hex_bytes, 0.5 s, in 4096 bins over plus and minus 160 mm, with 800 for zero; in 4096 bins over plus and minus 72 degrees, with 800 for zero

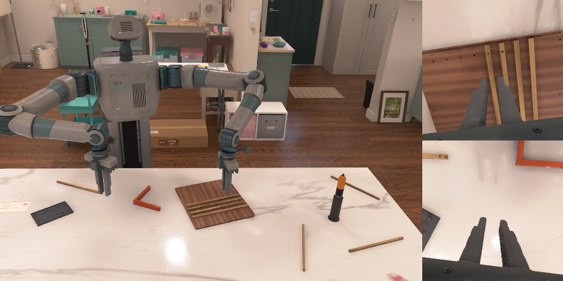R -410 886 1269, 0 100 0, 89 0 -45, 24. L 93 957 1406, 0 100 0, 36 0 -93, 17. Base. Camera 1775, 1 45 89, 100 -3 0

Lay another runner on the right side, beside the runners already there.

800800800800800800D008017FC7F3800800800DD0800800800
